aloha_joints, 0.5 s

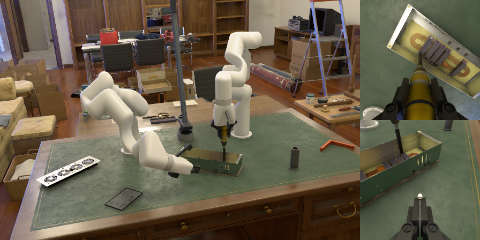R joints -41 48 54 117 31 48 -125, 507 -87 76, -24 84 -48, 96 28 0, 2. L joints 30 -9 5 134 1 55 33, 391 98 182, -1 1 -100, -2 -100 -1, 33. Camera 1867 -446 856, -91 20 -36, 24 97 -5
[0.516, -0.155, 0.095, 2.344, 0.012, 0.963, 0.581, 0.37, -0.708, 0.837, 0.935, 2.040, 0.549, 0.842, -2.179, 0.02]

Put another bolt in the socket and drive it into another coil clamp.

[0.515, -0.171, 0.095, 2.326, 0.014, 0.994, 0.588, 0.00, -0.708, 0.838, 0.936, 2.040, 0.550, 0.842, -2.179, 0.00]
